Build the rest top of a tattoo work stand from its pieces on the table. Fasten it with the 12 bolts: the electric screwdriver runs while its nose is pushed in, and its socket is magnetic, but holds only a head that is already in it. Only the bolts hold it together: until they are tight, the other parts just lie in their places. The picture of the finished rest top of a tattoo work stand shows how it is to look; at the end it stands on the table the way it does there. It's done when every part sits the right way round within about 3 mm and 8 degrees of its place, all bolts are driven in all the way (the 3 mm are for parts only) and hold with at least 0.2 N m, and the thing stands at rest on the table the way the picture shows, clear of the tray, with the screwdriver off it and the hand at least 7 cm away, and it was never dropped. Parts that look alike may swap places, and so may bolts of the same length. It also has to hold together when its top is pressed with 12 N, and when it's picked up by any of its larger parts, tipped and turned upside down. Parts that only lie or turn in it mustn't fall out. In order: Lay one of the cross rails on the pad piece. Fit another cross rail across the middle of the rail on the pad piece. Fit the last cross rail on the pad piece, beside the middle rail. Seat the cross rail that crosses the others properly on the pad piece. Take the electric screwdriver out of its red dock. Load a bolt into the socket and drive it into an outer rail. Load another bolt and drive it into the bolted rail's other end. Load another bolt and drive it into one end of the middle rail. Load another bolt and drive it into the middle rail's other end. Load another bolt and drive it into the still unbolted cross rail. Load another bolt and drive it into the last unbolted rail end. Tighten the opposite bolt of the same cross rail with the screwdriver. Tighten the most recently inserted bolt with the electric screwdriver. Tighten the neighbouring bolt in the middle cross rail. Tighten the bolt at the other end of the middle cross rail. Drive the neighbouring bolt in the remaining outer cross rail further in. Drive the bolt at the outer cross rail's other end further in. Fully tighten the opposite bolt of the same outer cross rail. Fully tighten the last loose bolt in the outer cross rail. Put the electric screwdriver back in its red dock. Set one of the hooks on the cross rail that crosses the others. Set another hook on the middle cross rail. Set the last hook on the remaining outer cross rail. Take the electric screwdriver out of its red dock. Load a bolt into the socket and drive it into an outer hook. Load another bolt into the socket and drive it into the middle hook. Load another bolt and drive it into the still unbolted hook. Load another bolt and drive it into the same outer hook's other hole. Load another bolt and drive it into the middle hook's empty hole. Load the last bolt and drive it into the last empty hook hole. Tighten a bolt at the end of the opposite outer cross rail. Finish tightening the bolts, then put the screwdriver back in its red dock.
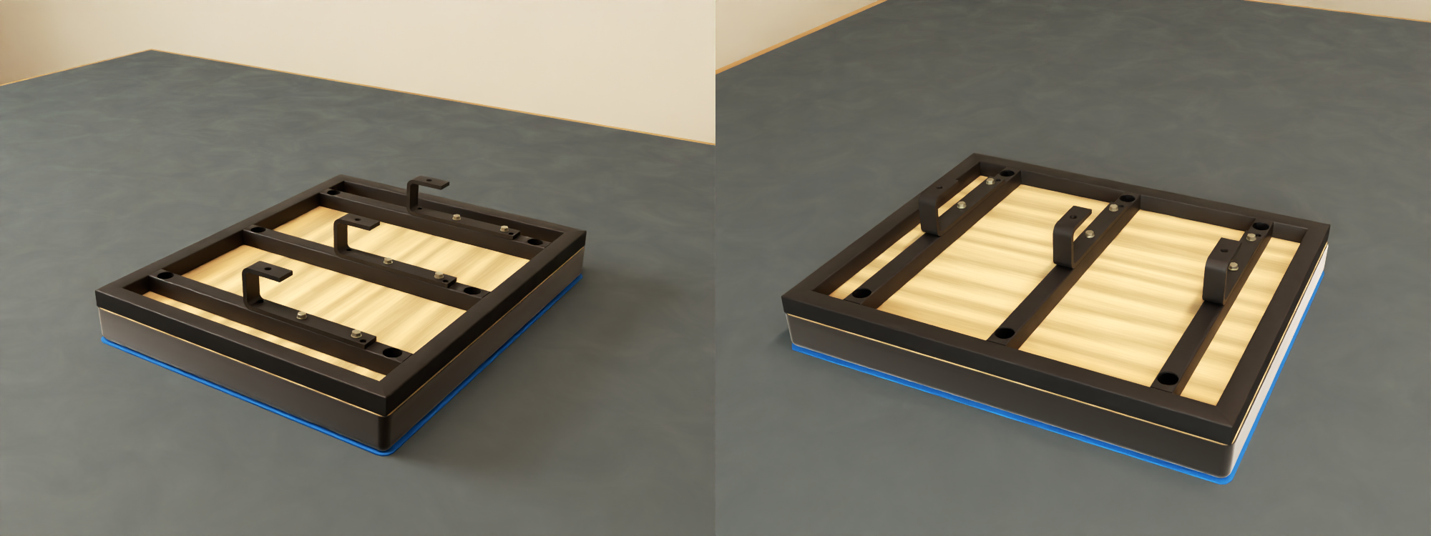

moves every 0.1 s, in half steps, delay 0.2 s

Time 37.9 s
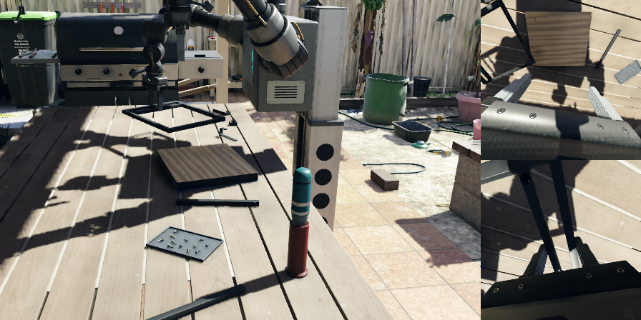C520 R420607690498600502434497575053e430515742 L457544593500600500514500401110e480471534

R561498419496512496500
R561498419496512494500e479494419
R559498422496512494500
R559498424496512496500
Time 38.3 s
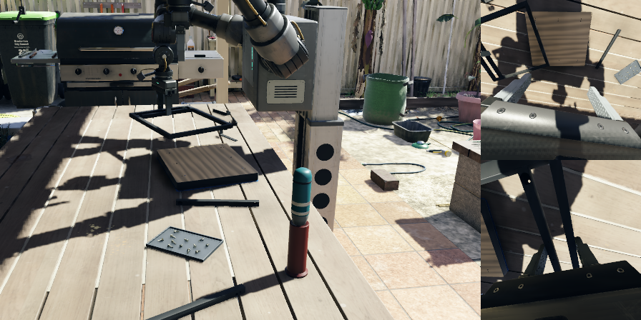C520 R432608674498600502442498582053e425515726 L457544593500600500514500401110e480471534

R561500423496514496500
R561498421496514496500
R561496423496514496500
R559498424496512496500e508496406
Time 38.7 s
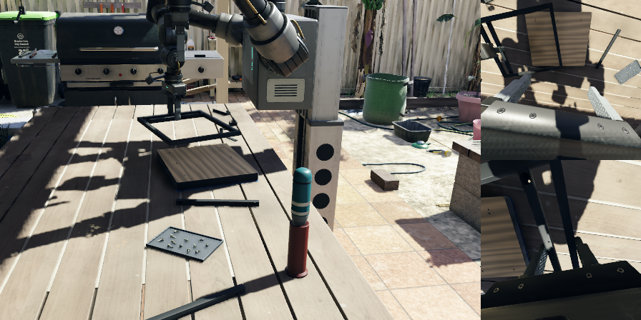C520 R441608661499600502450498587053e423514712 L457544593500600500514500401110e480471533

R555502430496510496500
R548510438496510498500
R538518450496508498500
R530524461496506498500
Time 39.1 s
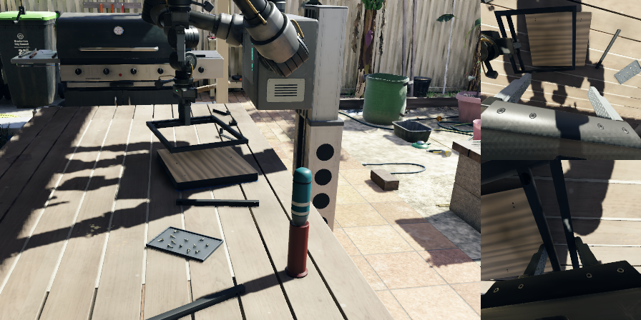C520 R454609645500600502460498592053e424514687 L457544593500600500514500401110e480470533

R521532473
R513540483496502498500
R506544492
R502542498
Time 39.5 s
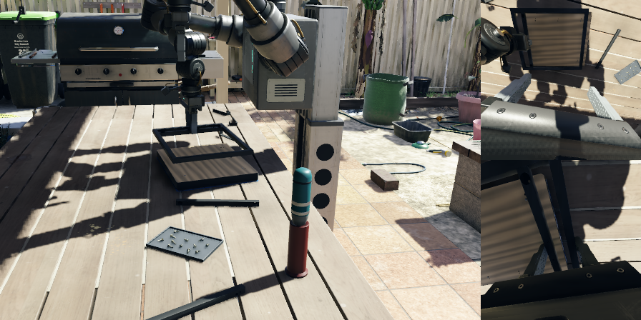C520 R459615638500600502464498593053e425521678 L457544593500600500514500401110e480470533

R502536500
R502530500
R502520498
R502512500
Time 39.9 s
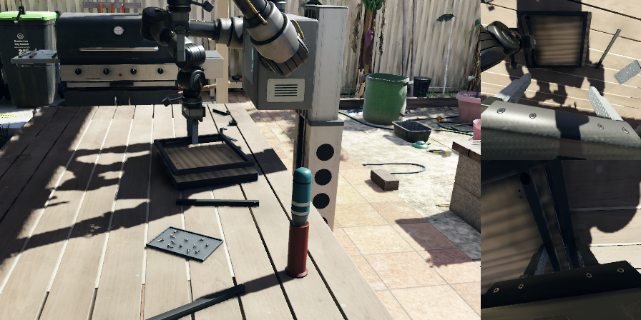C520 R460624637500600502464498593053e424528677 L457544593500600500514500401110e480470533

R500506500
hold
hold
hold
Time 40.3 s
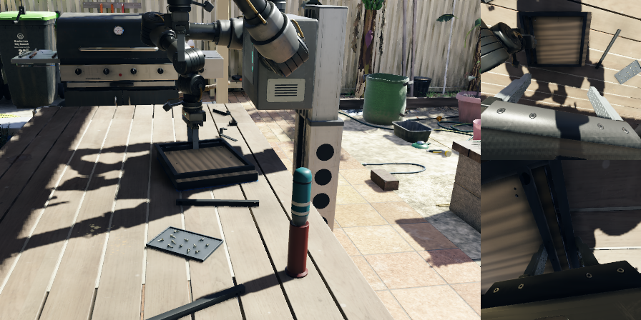C520 R460626637500600500464500593053e424531678 L457544593500600500514500401110e480470533

hold
hold
hold
hold
hold
hold
R502500500
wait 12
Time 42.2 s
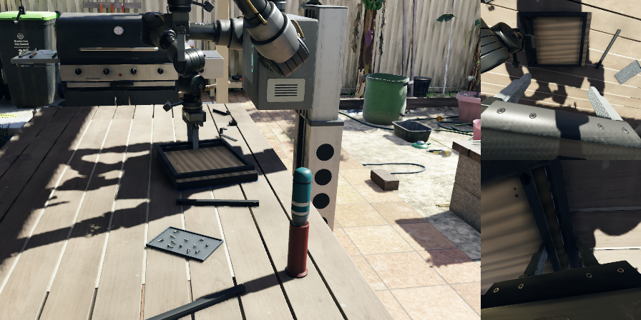C520 R460627637500600501464499593053e424530677 L457544593500600500514500401110e480470533

hold
hold
hold
hold
hold
hold
R500500500
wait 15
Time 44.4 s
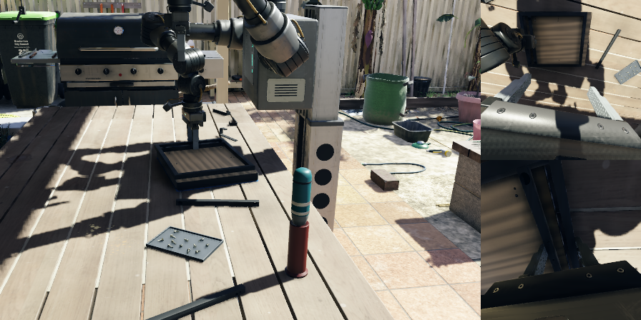C520 R460627637500600501464500593053e424531678 L457544593500600500514500401110e480470533

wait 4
R500496500
R502494500
R502492496
R504490492
R505490486
R509494482496500498500
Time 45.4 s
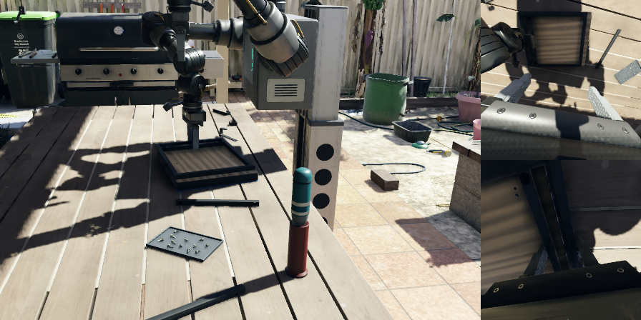C520 R460626637500600501464499593053e424530677 L457544593500600500514500401110e480470533

R509496480
R507496480
R505496484494500498500
R504498490
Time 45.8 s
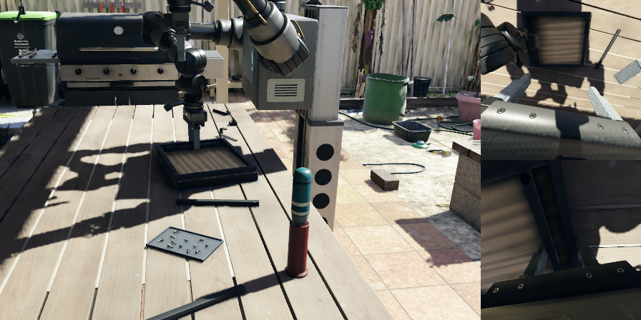C520 R461625633500600502464499593053e425530673 L457544593500600500514500401110e480470533

R504500494
R502502498
R504500500
R504498502
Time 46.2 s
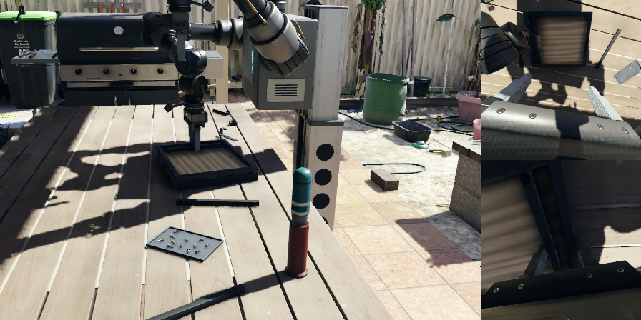C520 R462626632500600501464500593053e426530672 L457544593500600500514500401110e480470533

R502498502
R498498502
R496500500
R496500496
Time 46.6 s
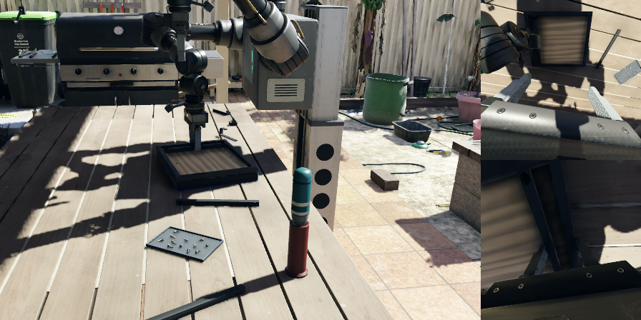C520 R462626632500600500464500593053e425531672 L457544593500600500514500401110e480470533

R500500494
R504500494
R506500498
R506500502
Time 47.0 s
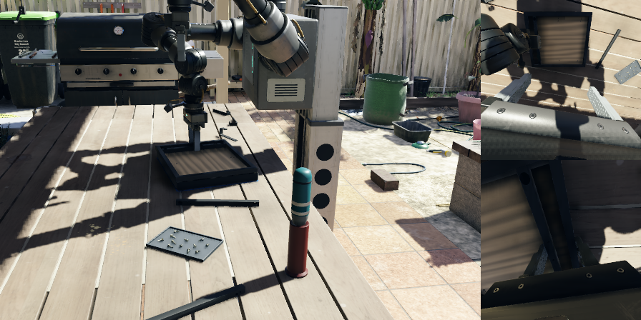C520 R462626632500600500464500593053e426531672 L457544593500600500514500401110e480470533

R502502502
R500504502
hold
hold
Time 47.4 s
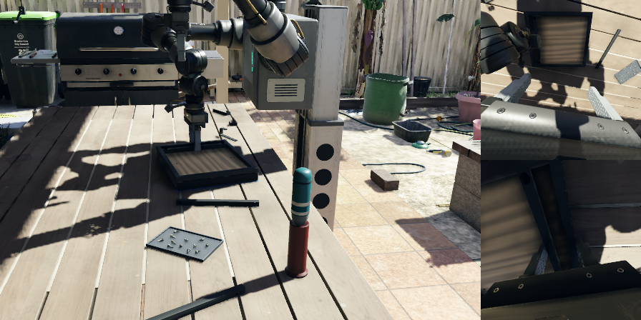C520 R462626632500600500464500593053e425531672 L457544593500600500514500401110e480470533

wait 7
R500500500
R504494502
R506494504
R508498504
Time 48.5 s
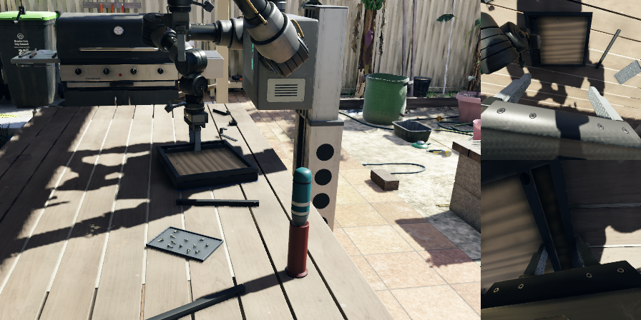C520 R462626632500600500464500593053e425531673 L457544593500600500514500401110e480470533

R504500502
R500500502
R496502502
R494502498
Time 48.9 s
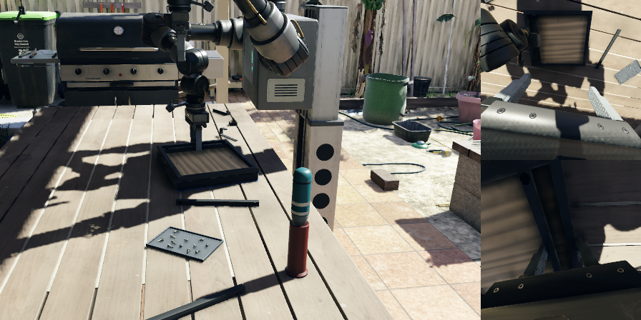C520 R463626633500600500464500593053e425531672 L457544593500600500514500401110e480470533

R496502496
R502502496
hold
R502504498
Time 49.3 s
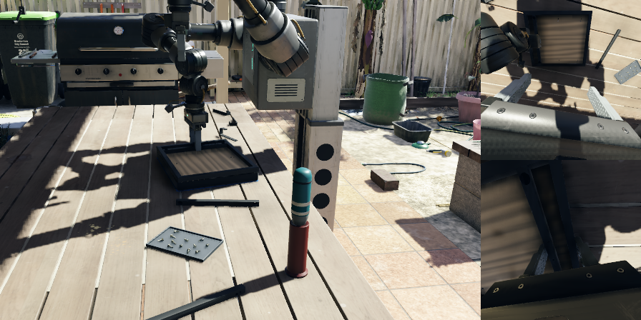C520 R463626632501600500464500593053e425531673 L457544593500600500514500401110e480470533

R502504500
hold
hold
hold
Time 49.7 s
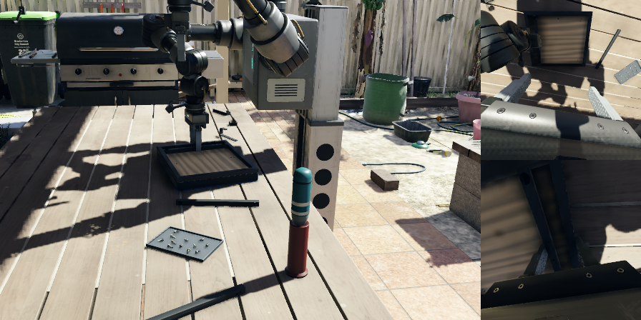C520 R463627632500600500464500593053e425531672 L457544593500600500514500401110e480470533

hold
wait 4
R500504500502500500514
R500504500502500500513
hold
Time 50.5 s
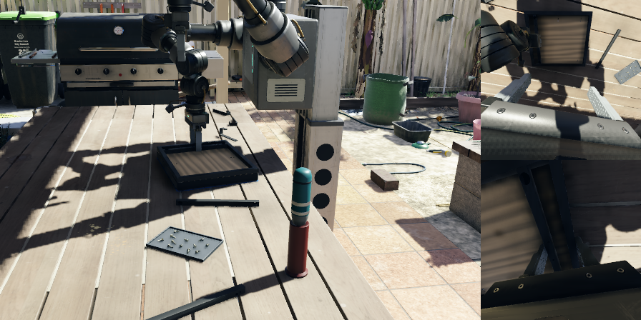C520 R463627632500600500464500593053e426531672 L457544593500600500514500401110e480470533

hold
hold
R500496502
R500486500
R498466500
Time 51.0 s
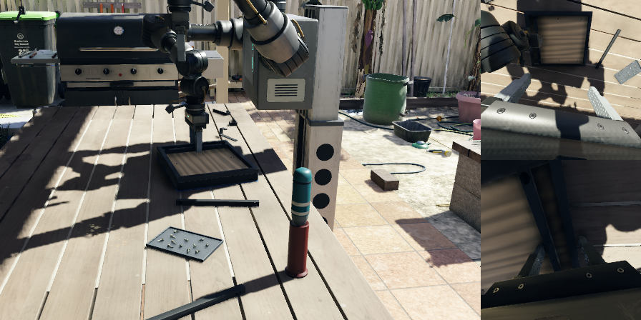C520 R463627632501600500464500593066e426532672 L457544593500600500514500401110e480470533

R500444500
R500428502
R500422502
R500434500e508438512
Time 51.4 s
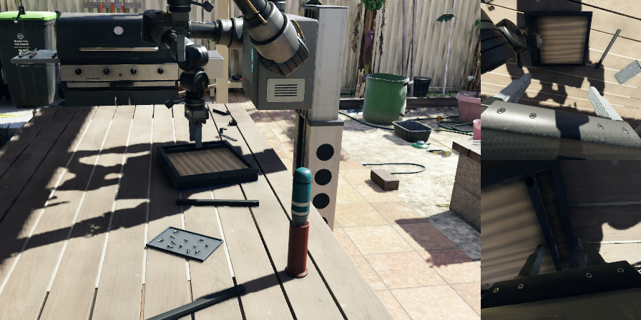C520 R463619632500600500464500593066e426524673 L457544593500600500514500401110e480470533

R500454500e512444506
R500476500
hold
R500498500
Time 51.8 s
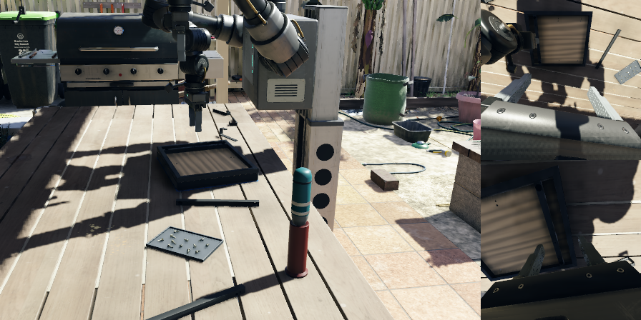C520 R463608632500600501464500593066e427514675 L457544593500600500514500401110e480471533

hold
hold
hold
hold
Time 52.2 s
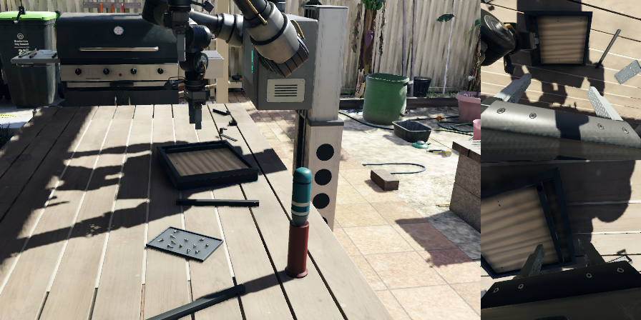C520 R463607632501600501464500593066e428513675 L457544593500600500514500401110e480471533

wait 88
B499500503
R502500494500498500500 L504500494500498500500 B494500515
R505500482500494500500 L513500479500494500500 B487500533
R511498466500488500500 L529498463500488500500 B480499550
R516496456500486502500 L540498454500486502500 B476499560
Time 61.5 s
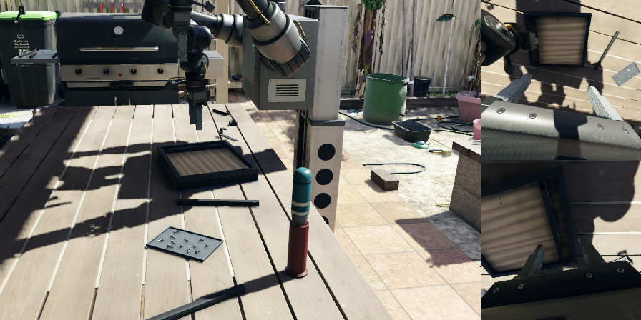C520 R465607629501600500459500591066e429513670 L462544589501600500520500402110e488471530

R516498461500486502500 L536498461500486502500 B475499562
R510500481 L520500482500492500500 B477499556
R497500504 L497500504500500498500 B482499544
R488500522498506500500 L478500522500506498500 B490500524
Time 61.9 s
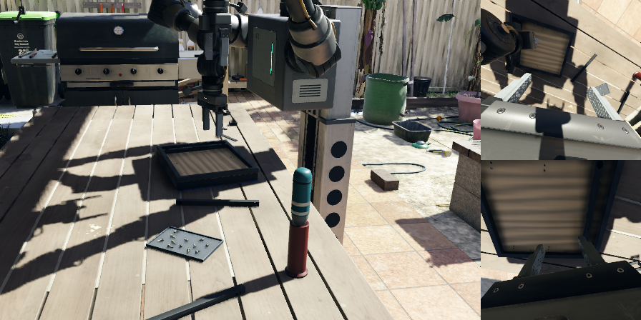C520 R483607611500600501437499578066e440513647 L490544571500600500544500410110e525472519

R477502534498514500500e482492527 L459500532498512498500
R475504538500516498500 L453502535498514500500
R481502531500512498500 L462502530500512500500
R494498519 L483500519500508500500
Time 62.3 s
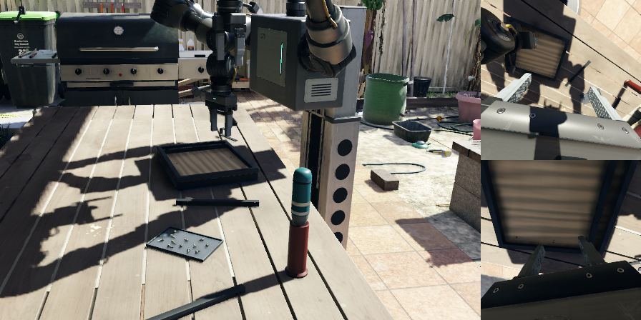C520 R483607614500600500439500579066e439512647 L490544575501600500542500409110e527471523

R502498509500504500500
R502498500
hold
hold
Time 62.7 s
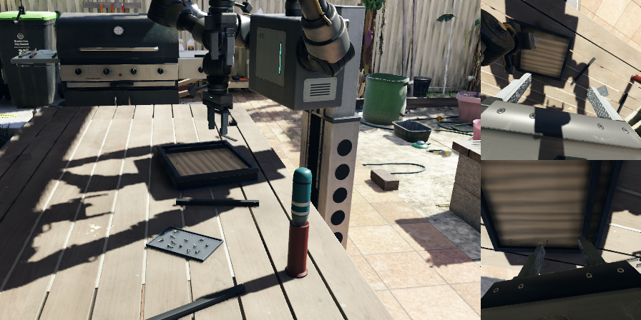C520 R483607617501600500442500581066e438512649 L488544577501600500539499408110e524471526

hold
hold
R502500500
R500500500
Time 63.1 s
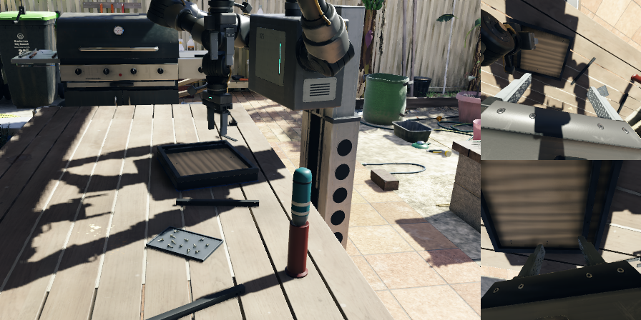C520 R482607617501600500442500581066e438512649 L488544577501600500539500408110e524471525

hold
hold
hold
hold
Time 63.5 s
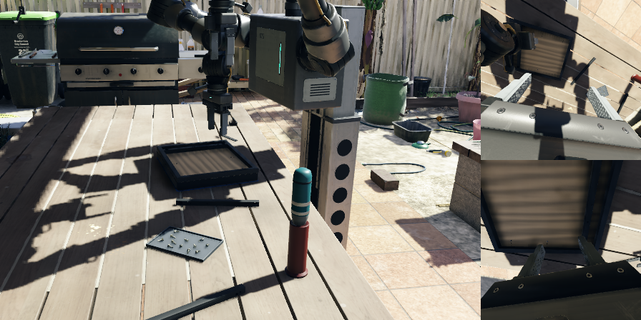C520 R482607617501600500442500581066e438512649 L488544577501600500539500408110e524471525

L499506496500494500500
L498516491500484498500e506496499
L497532479499466496475e513492499
L494550464497446495500e508502493
L492570451497426493500
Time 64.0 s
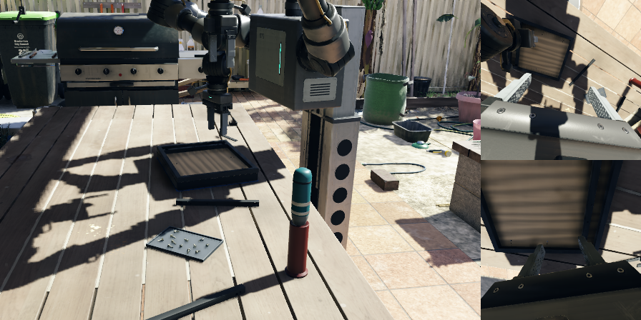C520 R482607617501600500442500581066e438512649 L487547575502600500549499413110e525470525

L490586443497412493500e478550462
L488594436495404493500
L488596434493402492500
L490596434492402492500
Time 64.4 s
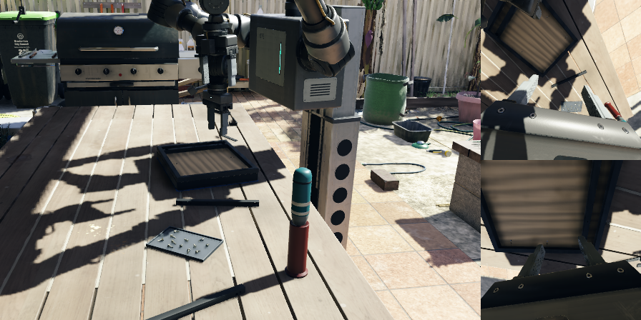C520 R482607617501600500442500581066e438512649 L486561566506600500584495446085e523475521

L492596437488402491500e477564466
L492594437488404491500
L489596438485402493500
L489596438483402492500
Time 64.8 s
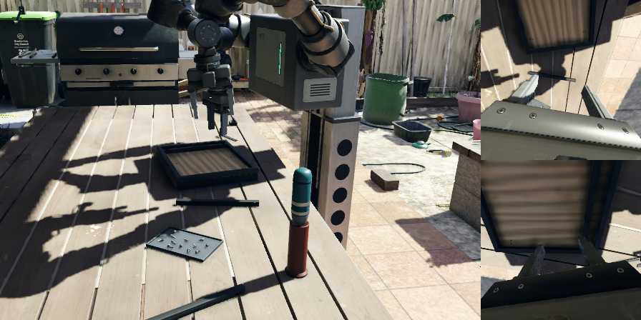C520 R482607617501600500442500581066e438512649 L484580553513599500599487510085e517489513

L491598439481402492500e478570479
L491596439481404492500
L491594439479404493500
L493590441479408493500
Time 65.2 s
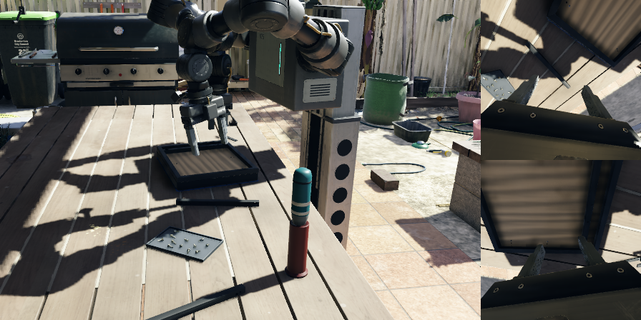C520 R482607617501600500442500581066e438512649 L482602540520598500564487576085e512506507

L493582447481418494500
L493566456483432494500
L495546468486452497500e490530498
L498526483492472498500
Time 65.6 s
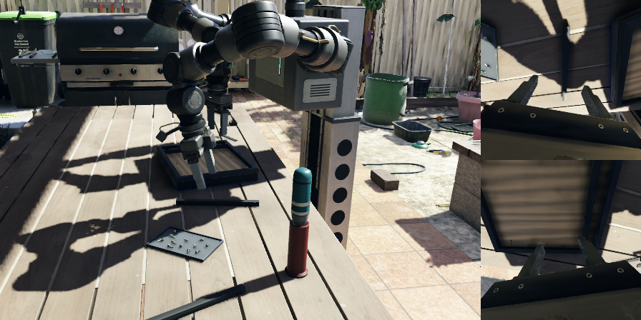C520 R482607617501600500442500581066e438512649 L480618529525597501512496599085e509520505

hold
L500502500
hold
hold
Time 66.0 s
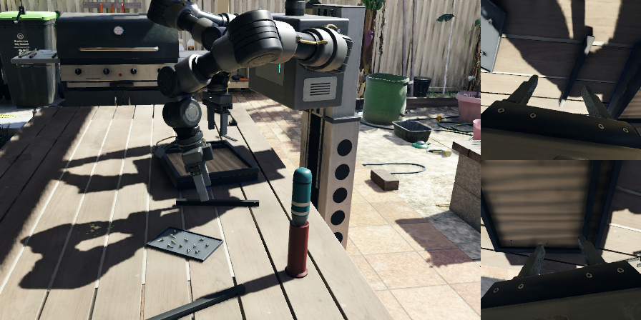C520 R482607617501600500442500581066e438512649 L480621527526597500499500600085e509522505

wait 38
L500500500500500500467
L501502504
L502506511
L502512521
L501518531
L505524532
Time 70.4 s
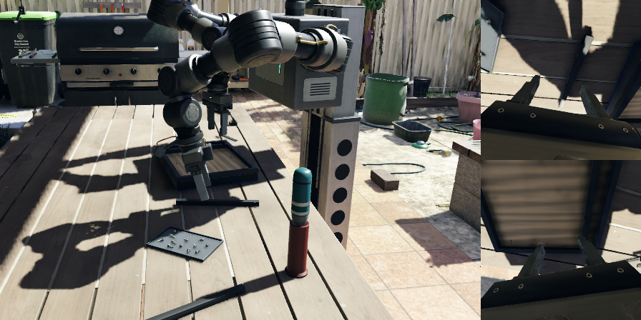C520 R482607617501600500442500581066e438512649 L480622528526597500500500600063e508522505

L508528526
L509530514
L509532506500500502500
L506528501
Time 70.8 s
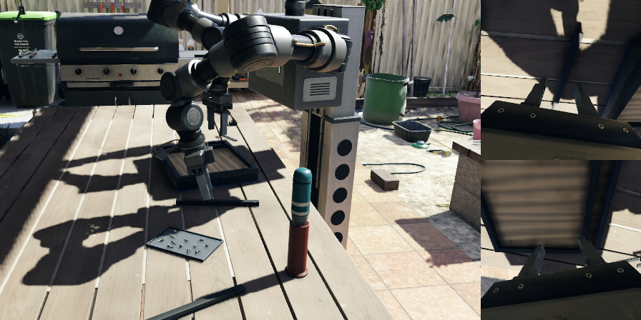C520 R482607617501600500442500581066e438512649 L481626533526597500500500600052e506525506

L504520501
L502512500
L502504500
hold
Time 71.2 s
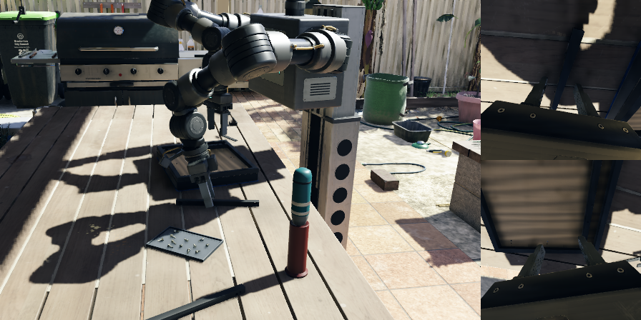C520 R482607617501600500442500581066e438512649 L482632534525597500500500600052e505529506

L500498500500500500460
L500500500500500500460
L500500500500500500460
hold
L500500500500500500464
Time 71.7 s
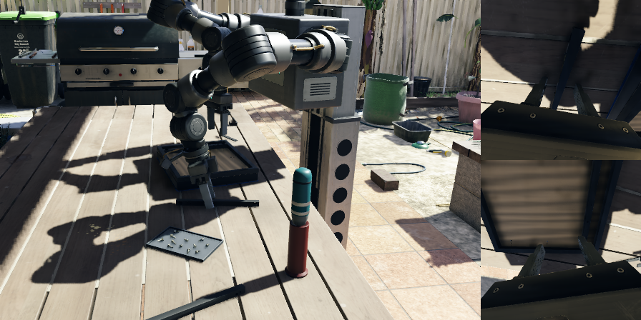C520 R482607617501600500442500581066e438512649 L483632534525597500500500600043e506529506

hold
hold
hold
hold
